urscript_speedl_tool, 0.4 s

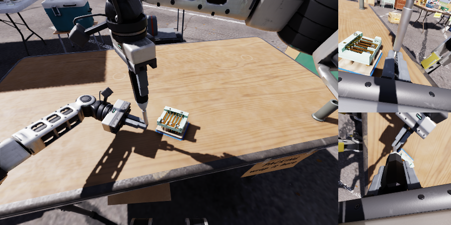R -74 231 289, 0 100 0, -56 0 83, 33. L -85 400 291, 95 18 -26, -27 1 -96, 4. Base. Head 0 49. Camera 500, 0 75 66, 100 0 0

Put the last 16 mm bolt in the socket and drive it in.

speedl(in_tool([-0.001, 0.001, -0.009, 0.00, 0.00, 0.00]), a=5) # right
rq_move(255) # right
speedl(in_tool([0.000, 0.000, 0.000, 0.00, 0.00, 0.00]), a=5) # left
rq_move(255) # left
set_base([0.000, 0.000, 0.000])
set_head([0.00, 0.00])
